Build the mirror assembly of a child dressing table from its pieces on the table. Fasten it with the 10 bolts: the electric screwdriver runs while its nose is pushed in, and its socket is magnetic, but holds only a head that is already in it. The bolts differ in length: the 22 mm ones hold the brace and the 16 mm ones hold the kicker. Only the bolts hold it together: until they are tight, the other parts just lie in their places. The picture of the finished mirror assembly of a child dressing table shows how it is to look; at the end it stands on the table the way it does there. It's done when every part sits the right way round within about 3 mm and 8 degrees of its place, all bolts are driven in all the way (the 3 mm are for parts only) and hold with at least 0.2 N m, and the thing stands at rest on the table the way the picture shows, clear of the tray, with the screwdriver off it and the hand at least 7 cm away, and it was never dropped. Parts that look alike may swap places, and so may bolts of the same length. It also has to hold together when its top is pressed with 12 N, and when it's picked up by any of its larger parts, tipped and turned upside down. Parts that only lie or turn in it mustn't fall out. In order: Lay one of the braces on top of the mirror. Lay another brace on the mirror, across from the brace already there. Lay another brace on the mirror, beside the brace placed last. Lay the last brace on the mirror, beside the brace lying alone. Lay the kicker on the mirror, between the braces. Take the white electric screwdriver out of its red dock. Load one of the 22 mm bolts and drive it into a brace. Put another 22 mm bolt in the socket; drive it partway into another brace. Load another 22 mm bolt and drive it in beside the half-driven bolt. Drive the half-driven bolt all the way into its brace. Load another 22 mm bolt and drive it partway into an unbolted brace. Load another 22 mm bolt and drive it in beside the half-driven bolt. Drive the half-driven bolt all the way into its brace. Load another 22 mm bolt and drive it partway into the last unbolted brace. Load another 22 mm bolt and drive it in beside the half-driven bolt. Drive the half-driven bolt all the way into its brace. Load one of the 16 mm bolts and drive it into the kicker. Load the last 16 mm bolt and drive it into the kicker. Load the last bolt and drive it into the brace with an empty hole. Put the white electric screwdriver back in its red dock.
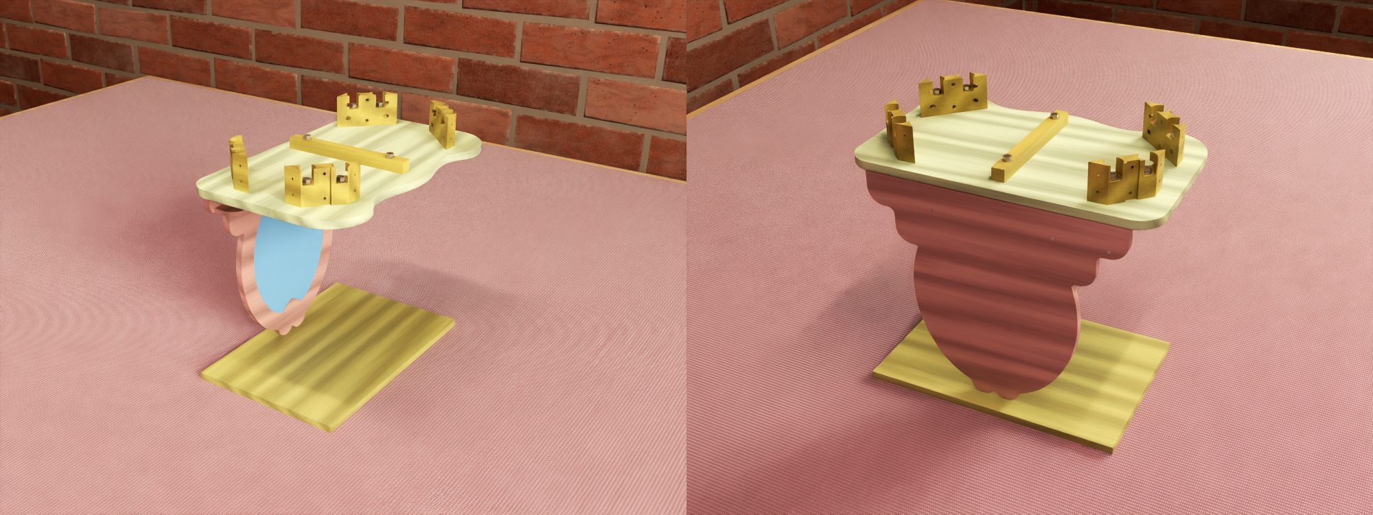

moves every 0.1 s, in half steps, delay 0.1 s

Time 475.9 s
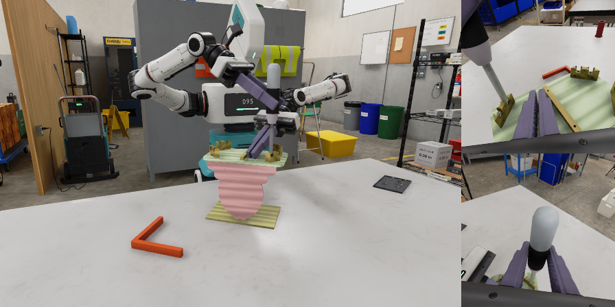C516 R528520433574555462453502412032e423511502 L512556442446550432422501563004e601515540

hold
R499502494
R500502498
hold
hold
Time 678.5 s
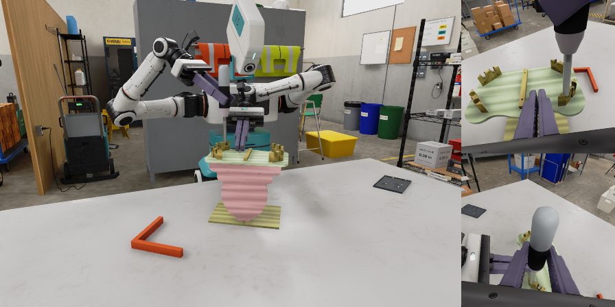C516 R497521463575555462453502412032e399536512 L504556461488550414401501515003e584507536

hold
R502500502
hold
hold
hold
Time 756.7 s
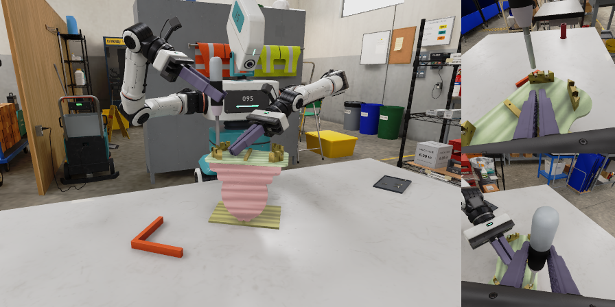C516 R493515441582554483479502402032e416533501 L499556451430549448441502581004e597512538

R502438500 L500478502
R500444502 L502454502
R500458502 L513448505504496499500
R500476500 L529454511508494500500e513462522
R500490500 L553470518516490501500
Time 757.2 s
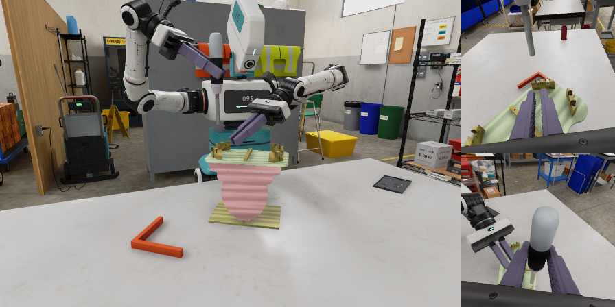C516 R493502441583554483479502402032e421523499 L501547452432552448439500580010e598507539

L577490527522484500500
L590500533527482501500
L595504536529482500500
L595506536531480500500
L595504534530480498500
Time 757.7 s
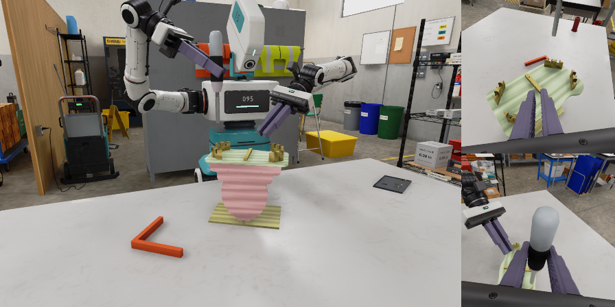C516 R493501441583554483479502402032e422522499 L523544460439563451428482567010e608499550

L595502536530482498500
L595500538531482500500
L597502538531480500500e528488539
L599506535530478498500
L597506536528478496500
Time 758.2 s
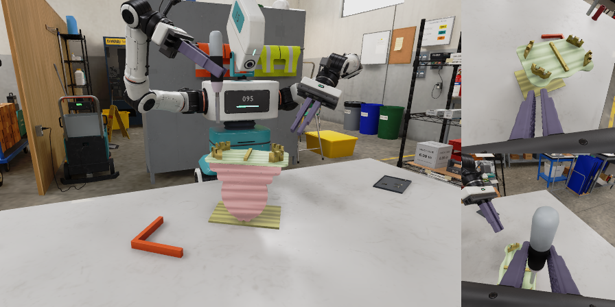C516 R493501441583554483479502402032e422522499 L549545470448575460417466545010e618496562

L599506537525476495500
L599506535525476495500
L598506533525476495500
L596516532525474495500e509492525
L592524533523474493500
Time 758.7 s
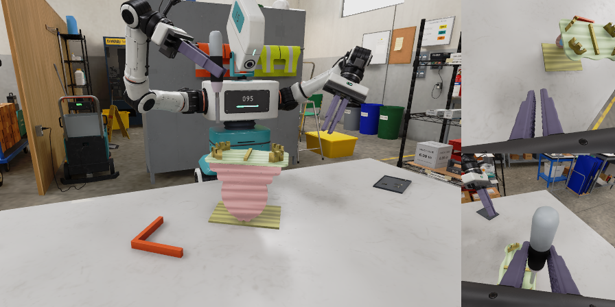C516 R493501441583554483479502402032e422522499 L576546479458585469409461515010e625495572

L586534534523474493500
L584544532523472491500e517518513
L583550528521472492500
L583552528519472492500e520530508
L584554530518472490500
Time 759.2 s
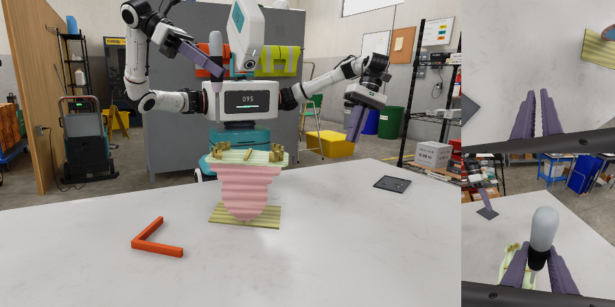C516 R493501441583554483479502402032e422522499 L599557488471593478407467483010e629497577

L584556530516472489500e521532512
L584554532516470489500
L584554534516470489500e521534514
L584552532514470487500
L585550530514470487500
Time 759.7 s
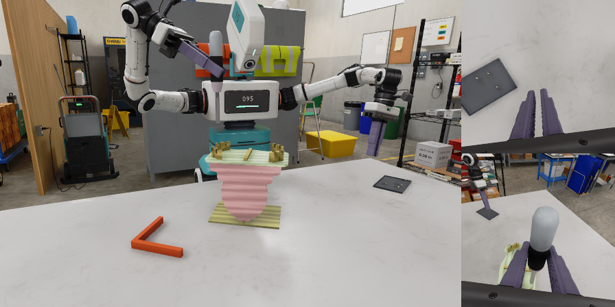C516 R493501441582554483479502402032e422522499 L622572496485598487414480454010e634506580

L583550528514470489500e508526498
L581550527514470489500
L573550528514474489500
L562550526513478491500e505526493
L545550520507484493500
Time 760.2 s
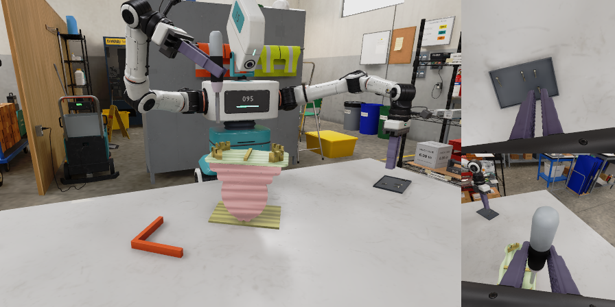C516 R493501441582554483479502402032e422522499 L644586504497600498428496430010e636512581

L524546509503492495500
L509532504
L502518502
L500508500
hold
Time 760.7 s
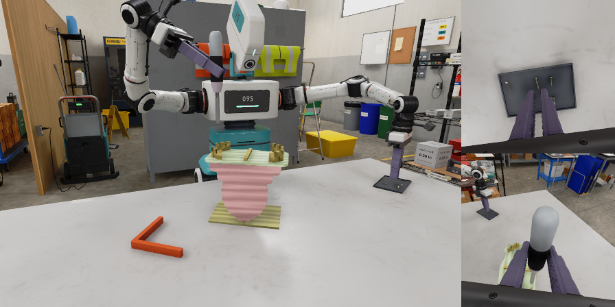C516 R493501441582554483479502402032e422522499 L649596506499600500432500426010e637517580

hold
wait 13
L500502500
L504508497
L509514492
L510520490500498500500
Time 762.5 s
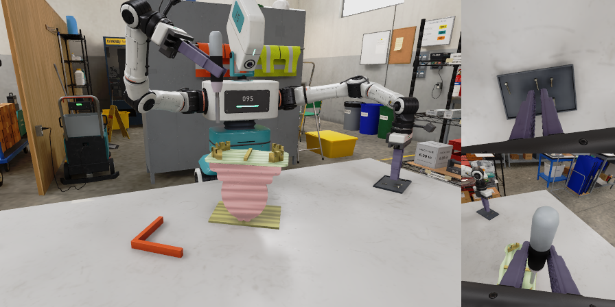C516 R493501441582554483479502402032e422522499 L649597506499600500432500426010e637518579

L510520490
L507516495500500500500
L504512497
L500508500
L500504500
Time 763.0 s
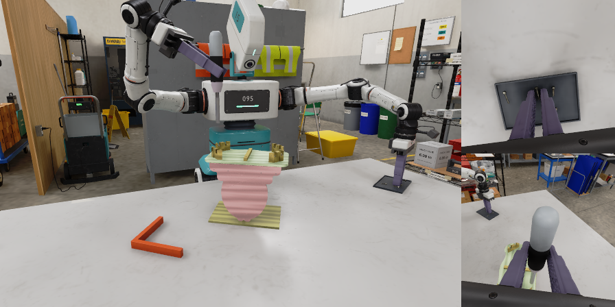C516 R493501441582554483479502402032e422522499 L651601504499600501433500426010e637520576

L500502502
L500502502500500500490
hold
hold
hold
hold
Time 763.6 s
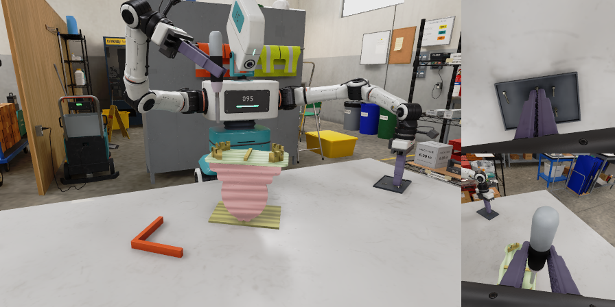C516 R493501441583554483479502402032e422522499 L651602504499600500433500426002e637520576

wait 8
L500502500
L500500500
R503498504 L500492500
R509498506 L500478498
R522498516 L489464494494504499500
R544500528 L471456489486512501500
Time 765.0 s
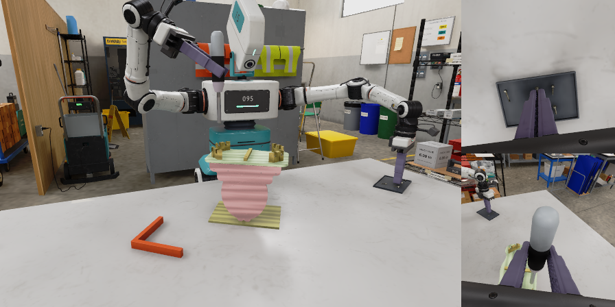C516 R495501442582554483478502402032e422522499 L651598503499600500432499426002e637519576

R560500535500502500500 L452456483476522501500
R567502538500504500500 L429458473464530503500
R564500536500504500500 L414460468458536504500
R562498535500506498500 L406460468456538503500
R557498531500508498500 L404460468454538503500
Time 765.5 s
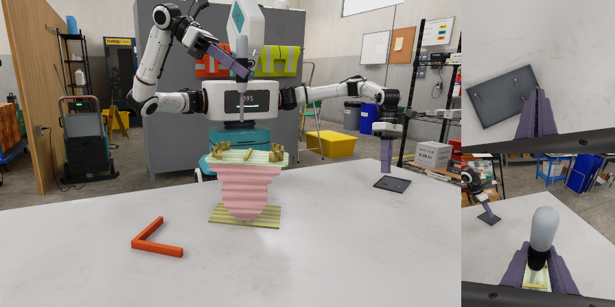C516 R511502451581554480475502403032e424525498 L633587497495595471416480450002e641518591

R555500530500508500500 L402456469454540505500
R557498529500508500500 L402454469454540505500
R559498529500510500500 L406454468454540503500
R559500529500510500500 L406456470454540503500e503514524
R557500529500508500500 L403458474454540505500
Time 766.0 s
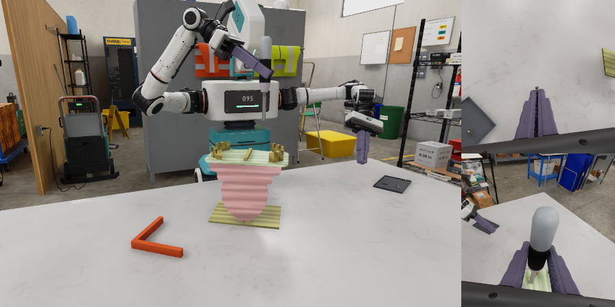C516 R527503459579555473466502406032e430524496 L607574489476575438406466496002e643524603

R555498530500508500500 L399456475454538505500
R555494532500508500500 L397456476454538503500
R557494531500508498500 L398456478452540504500
R557496529500508498500 L402456481452540504500
R553498528500508500500 L404458480454540503500
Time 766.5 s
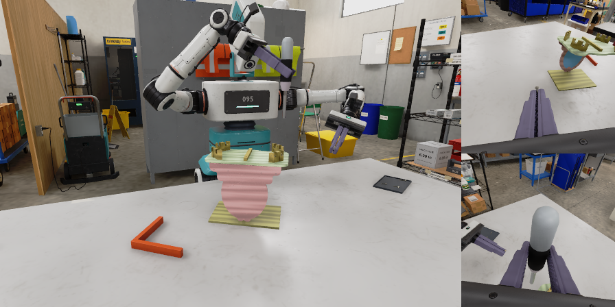C516 R543502468576555467459502409032e439519495 L579562483448543426415473545002e643528602

R546498526500508500500 L402456481454540503500
R535500520500506500500 L406454480456536503500
R519498513 L417456482460532502500
R505498505 L432462485468526502500
L452472485480516502500
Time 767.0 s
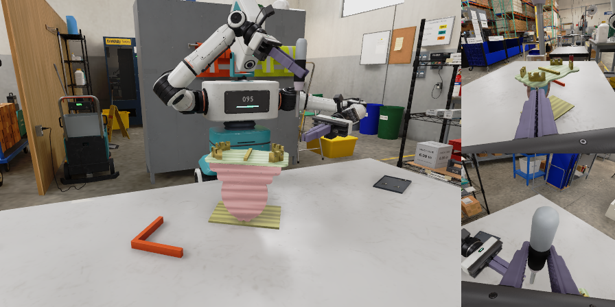C516 R552502473574556463454502411032e448515495 L555551478423514437436496577002e641543588

L471482489490506502500
L487492495496502501500
L495498497
hold
hold
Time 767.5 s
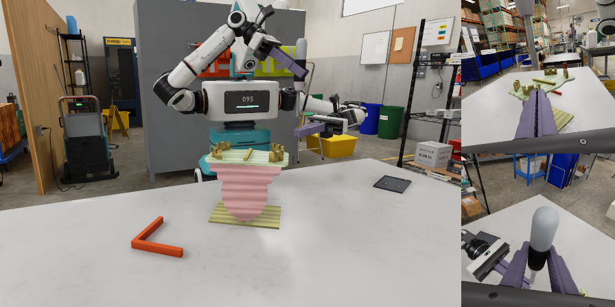C516 R552502473574555463454502411032e448515495 L550548476420509440440501580002e638548581

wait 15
R500500500
R502514500
R502530500
R502534500
R500530500
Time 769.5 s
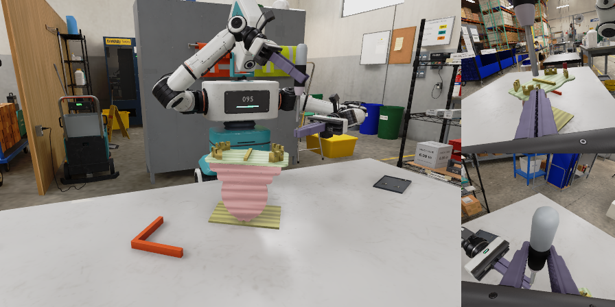C516 R553507473574555463454502411032e447518494 L550548476420509440440501580002e638548581

R500522500
R500512498
R500506500
R500506500
R502504500
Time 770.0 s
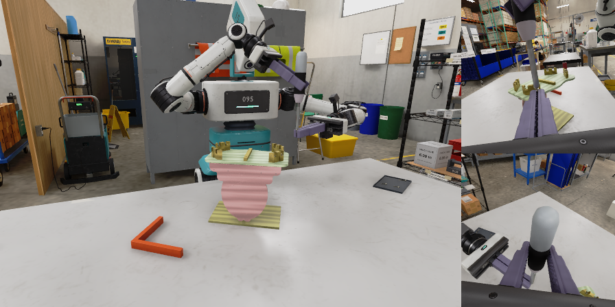C516 R553512472574555463454502411032e446521494 L550548476420509440440501580002e638548581

hold
hold
R500502502
R498502502
hold
hold
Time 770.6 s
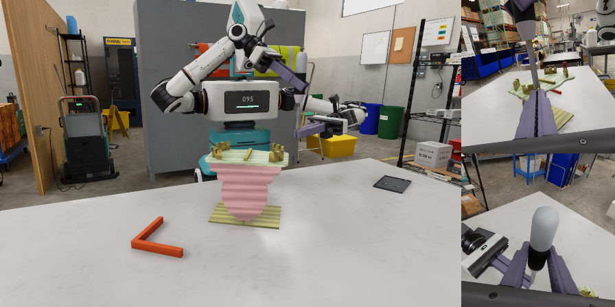C516 R553512473574555463454502411032e445521494 L550548476420510440440501580002e638548581

R500502498
hold
R500504500
R500508502
R500514502
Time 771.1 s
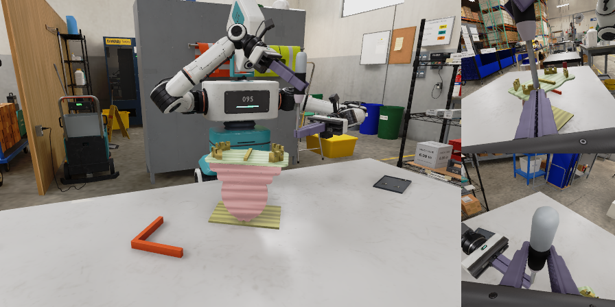C516 R553512472575555463454502411032e445521494 L550548476420510440440501580002e638548581

R500518500
R500516500
hold
R500512498
hold
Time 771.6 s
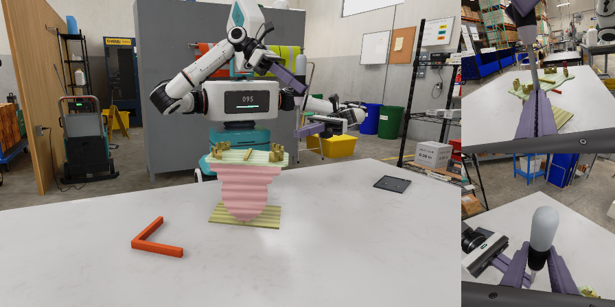C516 R553513473575555463454502411032e445523494 L549548476420510440440501580002e638547581

R500506498
R500498500
R498492500
hold
hold
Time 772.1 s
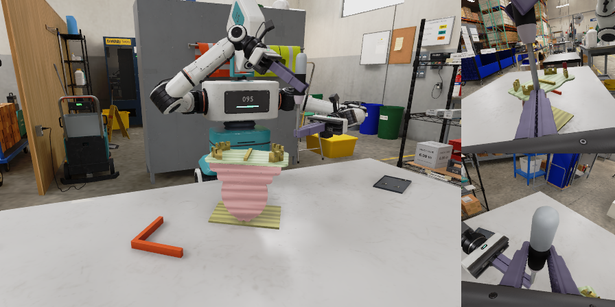C516 R553512473575555463454502411032e445522494 L549548476420509441440501580001e638548581

R500500500
hold
hold
hold
hold
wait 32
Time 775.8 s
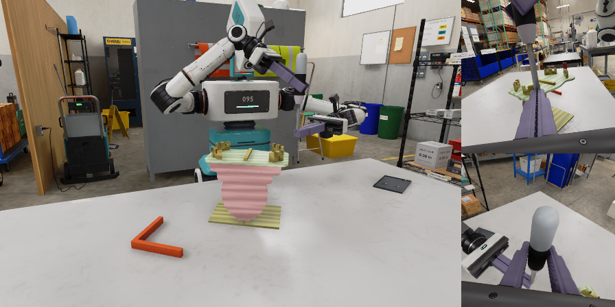C516 R553512473575555463454502411032e445522494 L549548476420509440440501580001e638548581

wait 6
L500498500500500500514
L500500500500500500510
hold
hold
hold
hold
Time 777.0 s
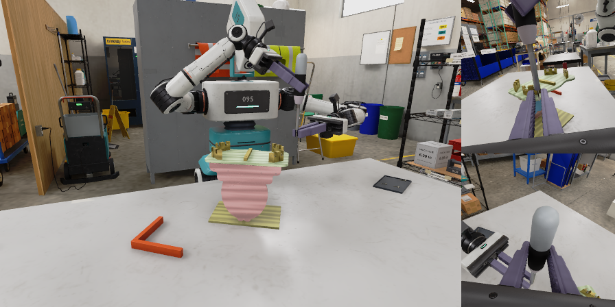C516 R553513472574556463454502411032e445522494 L549548476420509440440501580011e638548581

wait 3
R498496498 L503500504
R495496497 L507500505500500500496
R491494494 L509500506
R486492491 L512500508
R471486485 L508500509
